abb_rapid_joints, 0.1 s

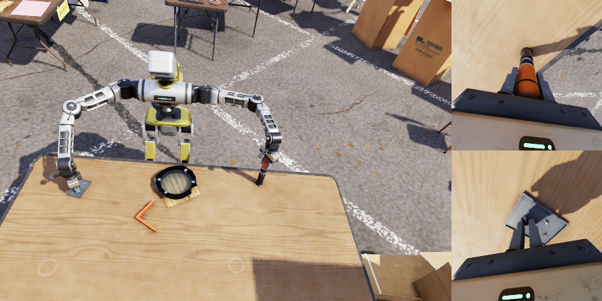R joints 89 54 -117 64 -75 65 67, 496 -434 23, -1 3 -100, -88 -48 0, 10. L joints 107 80 -106 72 -87 91 -69, 400 575 180, 0 0 -100, -87 -50 1, 37. Torso joints 373. Base. Camera 1431 153 1396, -67 12 -73, 5 99 12
T_ROB_R: MoveAbsJ [88.6,54.4,-117.3,64.2,-75.5,64.7,67.3], vmax, fine, tool0;
T_ROB_R: g_MoveTo 10.3;
T_ROB_L: MoveAbsJ [107.0,80.1,-106.5,71.7,-87.3,91.2,-68.8], vmax, fine, tool0;
T_ROB_L: g_MoveTo 36.6;
Set_torso [373.1];
Set_base [0.0,0.0,0.0];

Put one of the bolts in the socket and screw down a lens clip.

T_ROB_R: MoveAbsJ [87.4,53.9,-117.3,63.4,-75.4,63.7,67.0], vmax, fine, tool0;
T_ROB_L: g_MoveTo 26.6;
Set_base [0.0,-0.1,0.0];
